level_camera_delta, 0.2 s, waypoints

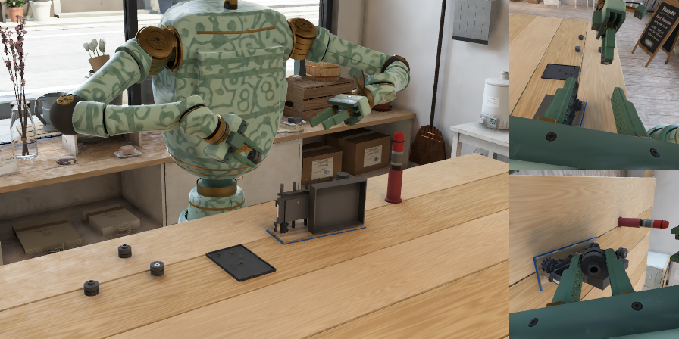R 3 494 1537, 66 60 44, 43 -79 44, 29. L 173 426 1608, -79 33 -51, -50 13 86, 46. Base. Camera 680, 0 32 95, 100 -1 0

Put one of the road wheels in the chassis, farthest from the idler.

R585410535539500441471 L474470502479500531500 B500500500
